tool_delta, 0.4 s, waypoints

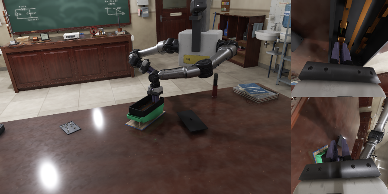R 27 531 1669, 83 50 -26, 47 -87 -15, 15. L 34 658 1416, 0 100 -1, -80 1 60, 7. Base. Camera 779, -2 41 91, 100 6 0

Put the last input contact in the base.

R499500500 L498501518502498500493 B500500500
